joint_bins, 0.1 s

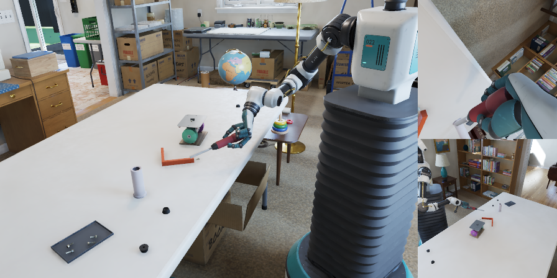R joints -23 43 124 34 -39 -104, 429 -344 109, 91 -28 -32, 5 82 -57, 23, tips 16 31 123, 23 68 125, 6 69 124, -10 43 56, -22 42 51. Torso joints 357. Base. Camera 1176 589 682, -52 -74 -43, -81 59 -4

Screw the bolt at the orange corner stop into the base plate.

128 128 128 128 128 128 21 128 128 128 128 128 128 128 128 128 128 128 128 128 128 128 128 115 120 128
